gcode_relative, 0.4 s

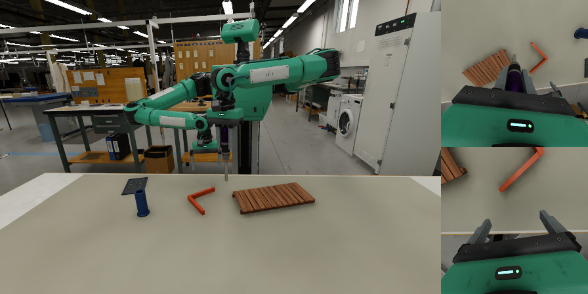R 441 -132 100, 0 0 -100, 26 -97 0, 110. L 649 0 282, 0 -1 -100, -26 -97 1, 29. Base. Camera 1315 123 515, -92 -19 -33, -19 98 -4

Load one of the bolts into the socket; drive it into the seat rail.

T1 G91 G1 X-0.4 Y-1.8 Z-0.2 A-0.2 B0.1 C0.0 S109.8
T2 G91 G1 X0.2 Y-2.2 Z-0.1 A0.1 B0.0 C0.0 S0.3
M100 (base) -0.6 6.7 0.0
